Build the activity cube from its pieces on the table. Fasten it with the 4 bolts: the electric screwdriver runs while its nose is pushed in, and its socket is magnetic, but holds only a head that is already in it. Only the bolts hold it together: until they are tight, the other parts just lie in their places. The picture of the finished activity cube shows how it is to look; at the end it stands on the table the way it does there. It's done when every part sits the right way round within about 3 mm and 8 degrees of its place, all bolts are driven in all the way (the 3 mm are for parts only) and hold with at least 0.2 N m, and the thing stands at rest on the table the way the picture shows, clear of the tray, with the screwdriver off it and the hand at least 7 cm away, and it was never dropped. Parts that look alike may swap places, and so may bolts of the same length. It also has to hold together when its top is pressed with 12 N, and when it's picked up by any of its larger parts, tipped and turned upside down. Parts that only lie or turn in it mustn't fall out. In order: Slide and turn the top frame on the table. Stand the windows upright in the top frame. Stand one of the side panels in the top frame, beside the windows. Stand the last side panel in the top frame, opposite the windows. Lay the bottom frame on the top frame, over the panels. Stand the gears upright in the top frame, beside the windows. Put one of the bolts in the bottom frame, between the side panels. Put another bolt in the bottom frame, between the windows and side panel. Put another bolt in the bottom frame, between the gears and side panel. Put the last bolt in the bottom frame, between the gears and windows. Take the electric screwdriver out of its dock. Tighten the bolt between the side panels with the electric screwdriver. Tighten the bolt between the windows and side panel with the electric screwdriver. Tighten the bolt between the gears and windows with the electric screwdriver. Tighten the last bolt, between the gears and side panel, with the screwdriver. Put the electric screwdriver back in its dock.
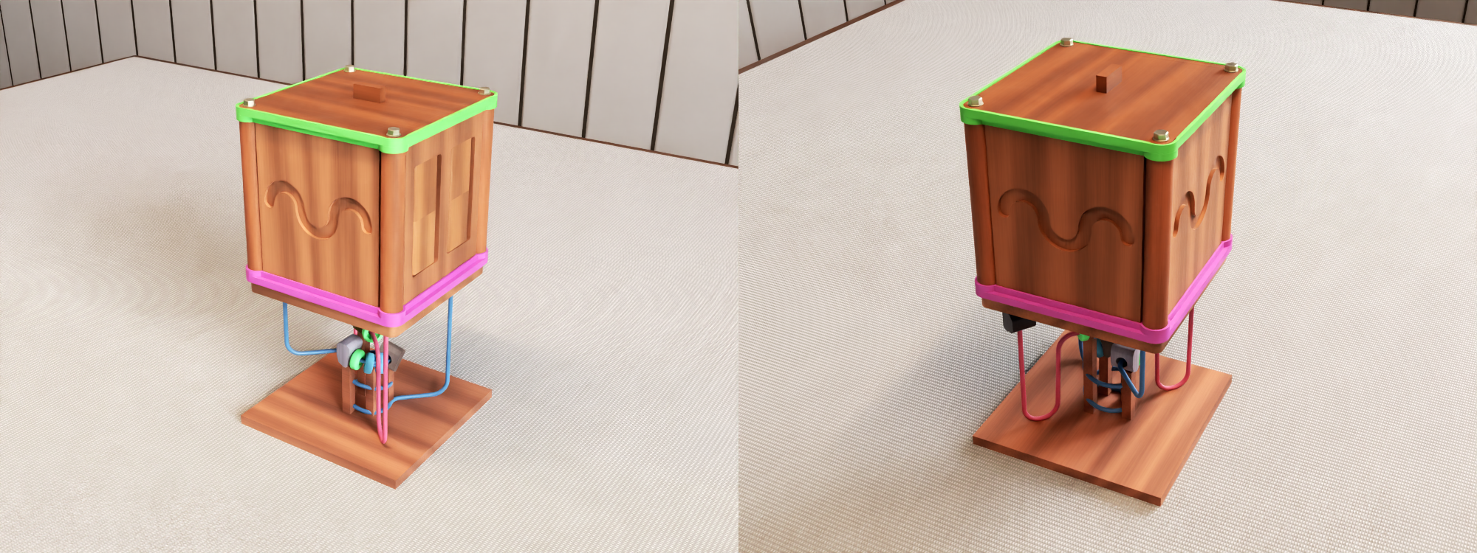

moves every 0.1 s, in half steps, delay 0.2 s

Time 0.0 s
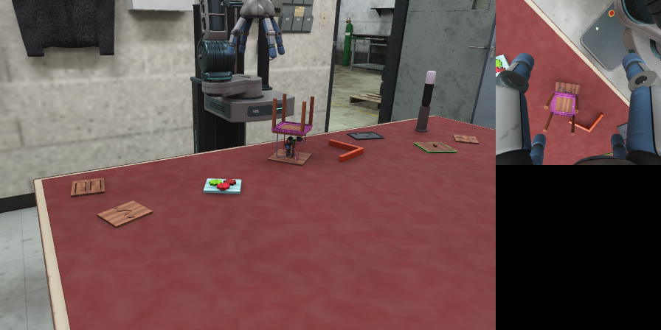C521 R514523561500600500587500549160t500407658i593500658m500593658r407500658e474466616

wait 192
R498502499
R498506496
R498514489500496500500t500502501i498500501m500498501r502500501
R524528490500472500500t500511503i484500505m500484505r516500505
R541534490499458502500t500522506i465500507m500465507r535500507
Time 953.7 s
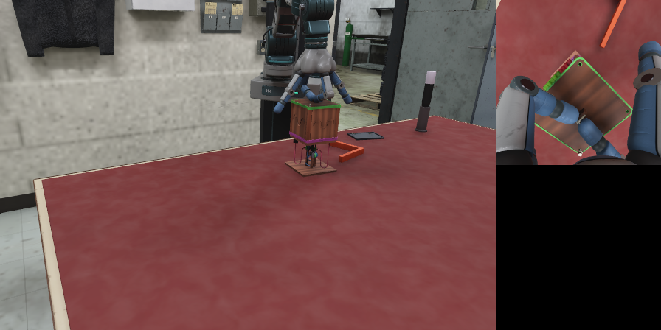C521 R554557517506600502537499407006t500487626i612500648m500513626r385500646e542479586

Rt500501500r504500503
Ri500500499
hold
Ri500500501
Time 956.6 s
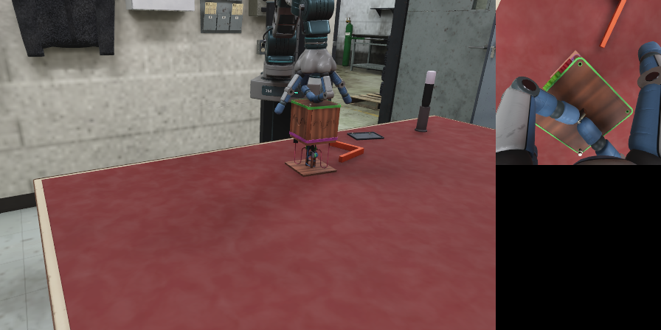C521 R554557517506600502537499407004t500488627i611500648m500512627r388500648e542479586

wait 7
Rt500499500m500501500
Rt500497500m500503500
hold
Ri501500499r499500499
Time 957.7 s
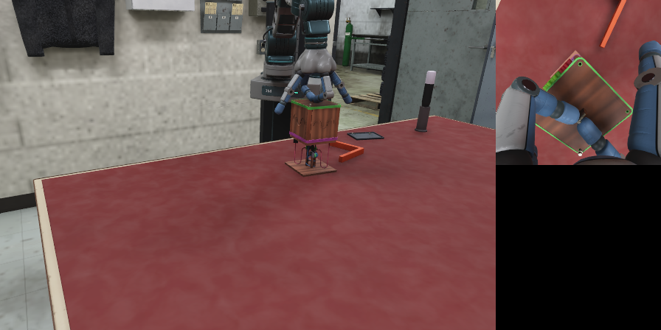C521 R554557517506600502537499407005t500488627i612500648m500512627r388500648e542479586

Ri506500495r494500495
Ri509500493r491500493
Rt500500501i509500493r491500493
Ri506500495m500500501r493500495
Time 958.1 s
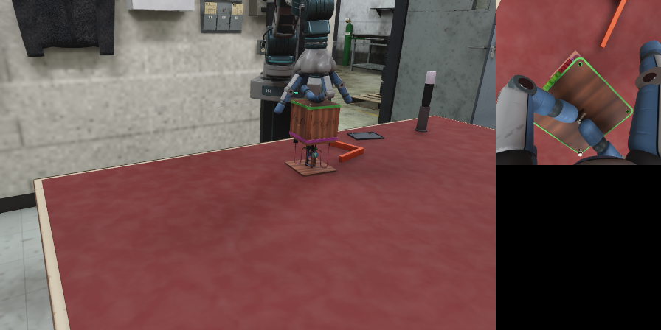C521 R554557517506600502537499407010t500485627i614500646m500514627r387500647e542479586

Ri503500497
Ri502500498r498500498
hold
R500500500499500502500
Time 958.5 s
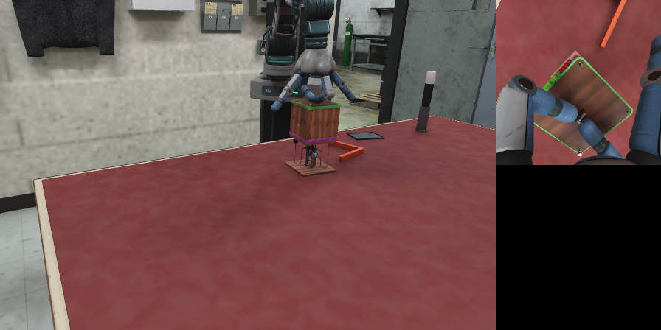C521 R554557517506600502537499407010t500485628i622500639m500515627r377500639e542479586

R500500500498500503500
hold
hold
hold
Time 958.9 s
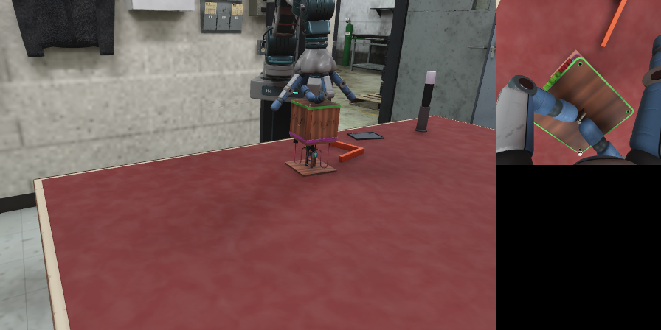C521 R554557516505600501537499407010t500485628i624500638m500515628r376500639e542478586

hold
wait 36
R502500501500492500500
R502500501500482500500
R502500501500482500500
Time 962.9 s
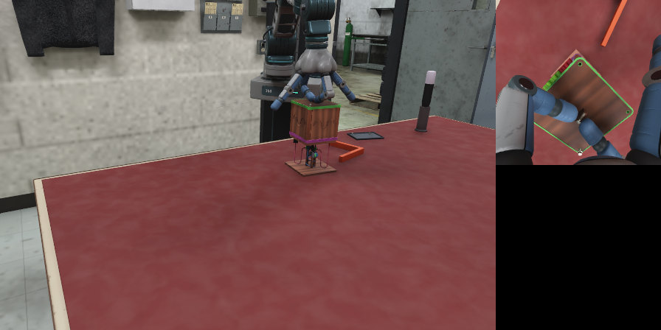C521 R554557516505600501537499407010t500485628i624500638m500515628r376500639e543478586

R500500500500490500500
hold
hold
hold
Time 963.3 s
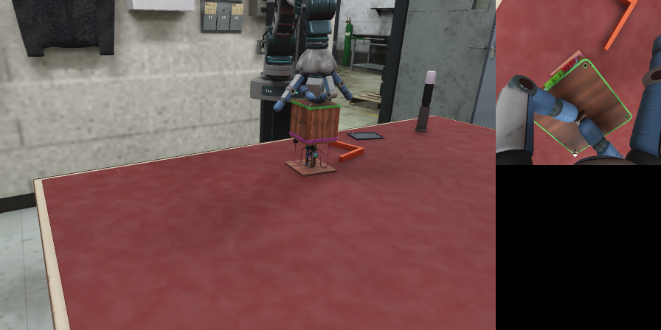C521 R555557517505600501547499412010t500485628i624500638m500515628r376500639e543478586

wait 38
Rt500501499m500499499
Ri496500504m500498498r502500502
Rt500501499i494500505r504500504
Ri493500506r505500504
Ri495500504r504500503
Rt500501500i495500504m500499500r503500503
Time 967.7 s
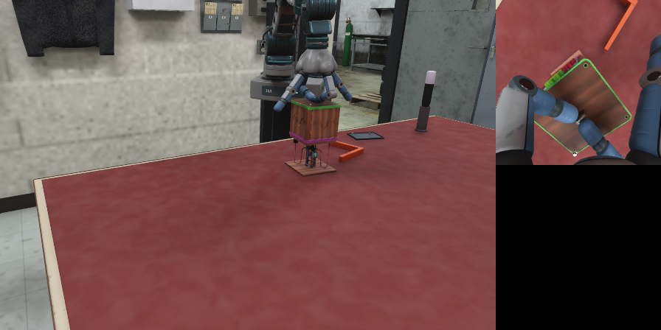C521 R555557517505600501547499412008t500486627i621500641m500513626r378500640e543478586

Ri496500503r506500504
hold
Ri498500501m500499500r503500502
Ri498500501r502500502
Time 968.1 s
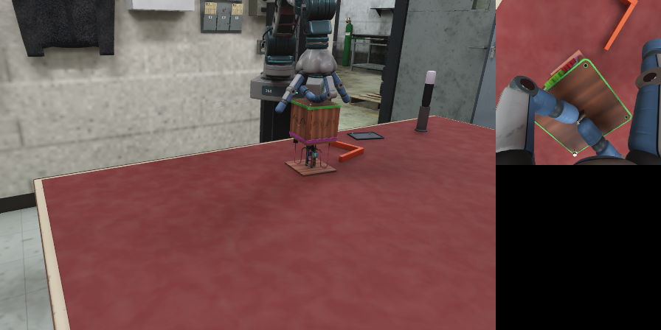C521 R555557517505600501547499412006t500487627i615500646m500512626r383500644e543478586

hold
Rt500501500r502500501
Rr499500499
Rr499500499
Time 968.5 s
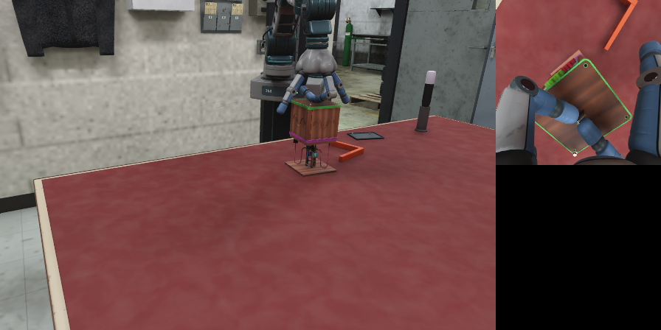C521 R555557517505600501547499412006t500487627i612500648m500512626r387500647e543478586

Rm500499500r501500500
hold
hold
Rt500501499e509496501
hold
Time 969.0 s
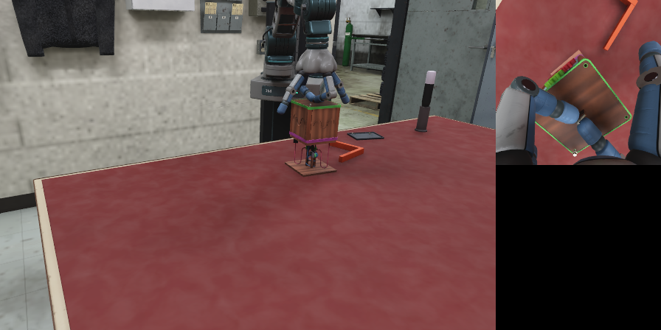C521 R555557517505600501547499412005t500488627i612500648m500512626r389500648e543478586

hold
hold
hold
hold
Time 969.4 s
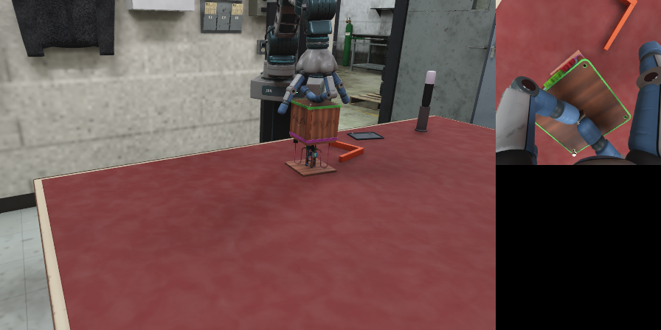C521 R555557517505600501547499412005t500488627i612500648m500512627r389500648e544478586

hold
hold
hold
hold
hold
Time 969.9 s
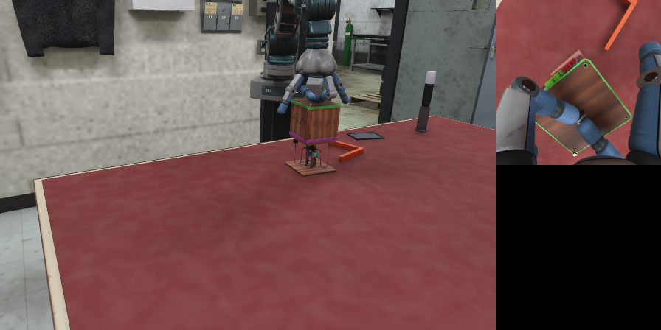C521 R555557517505600501547499412005t500488627i612500648m500512627r389500648e544478586

hold
hold
hold
Rt500501500
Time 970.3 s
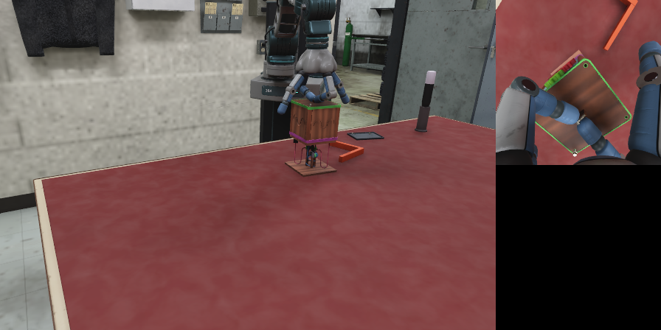C521 R555557517505600501547499412005t500488627i612500648m500512627r389500648e544478586

hold
Rm500498499
hold
hold
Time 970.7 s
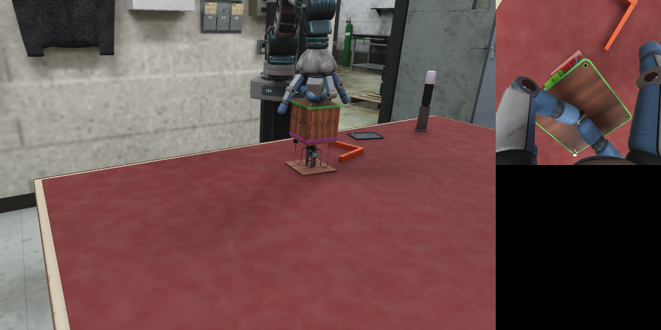C521 R555557517505600501547499412004t500488627i612500648m500512627r389500648e544478586

Rm500499499r499500500
Ri501500499r498500499
Ri503500498m500499500r497500498
Ri504500497r496500497
Ri504500497r496500497
Ri504500498m500500499r496500497
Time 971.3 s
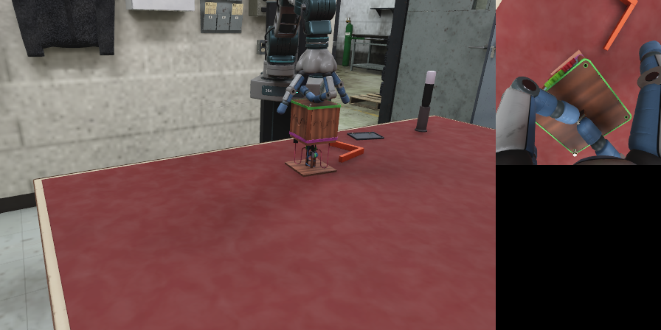C521 R555557517505600501547499412004t500488627i613500647m500511627r387500647e544478586

Ri503500498r497500498
Ri503500498r497500498
Rm500499499
Ri502500498m500498499r501500500
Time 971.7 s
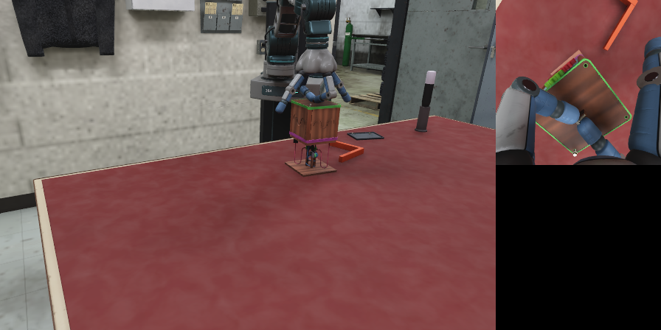C521 R555557517505600501547499412004t500488627i618500644m500512627r383500644e544478586

Ri500500499r503500502
Ri499500501r505500503
Ri495500504
Ri494500505r502500502
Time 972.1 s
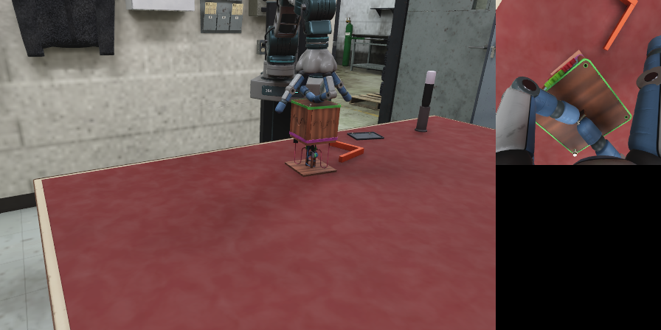C521 R555557517505600501547499412004t500488627i620500642m500512627r382500643e544478586

Ri497500502
Rm500499500
R499498502r499500499
R499494502i502500499r498500499
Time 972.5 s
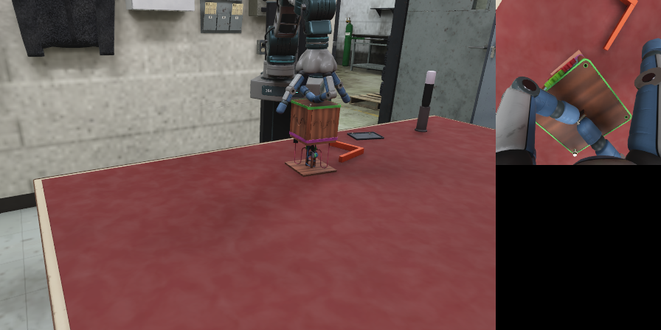C521 R555557517505600501547499412004t500488627i615500646m500511627r386500646e544478586

R500490500499500502500r497500498
R501486498i502500498m500500499r497500498
R503486500497498505500i503500497r497500498
R503488500493496507500i504500496r496500496
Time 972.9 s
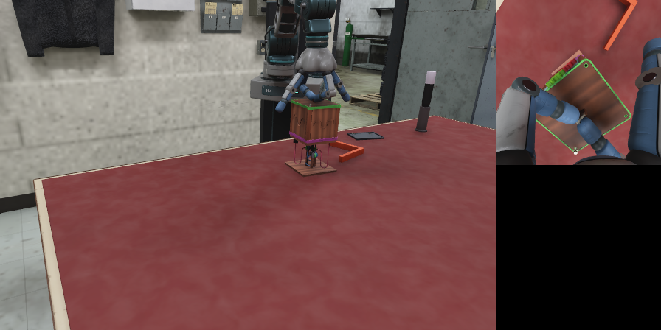C521 R554556517504600501547499412004t500488627i617500645m500512627r383500645e544477586

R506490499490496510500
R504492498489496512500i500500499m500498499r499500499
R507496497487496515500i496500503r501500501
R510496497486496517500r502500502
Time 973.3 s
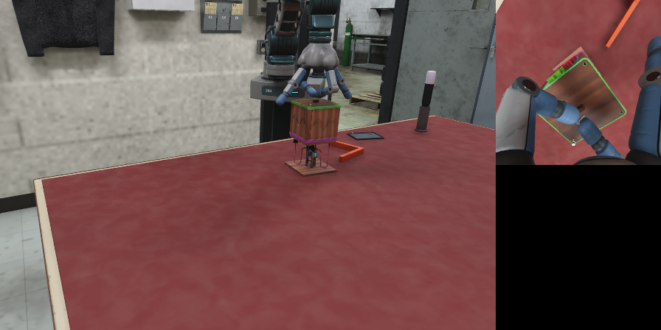C521 R555553516500600497549497413005t500488627i620500641m500512627r379500641e546475589

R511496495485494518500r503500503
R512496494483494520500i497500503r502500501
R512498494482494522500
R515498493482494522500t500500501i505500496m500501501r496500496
